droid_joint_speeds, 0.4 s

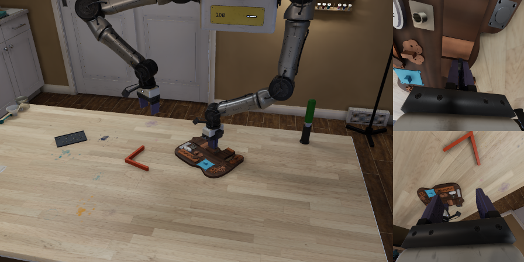R joints 63 72 -123 129 38 -56 -68, 230 -341 1037, 0 -1 -100, -57 -82 1, 68. L joints 11 0 -97 68 12 -67 -32, 105 -81 798, 1 0 -100, -82 57 0, 7. Torso joints 718. Base. Camera 1524 134 1780, -83 -17 -53, -20 98 0

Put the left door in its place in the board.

[0.00, 0.00, 0.00, 0.00, 0.00, 0.00, 0.00, 0.28, -0.01, -0.02, 0.00, -0.06, 0.00, 0.04, -0.01, 1.00, 0.000, 0.000, 0.000, 0.000]
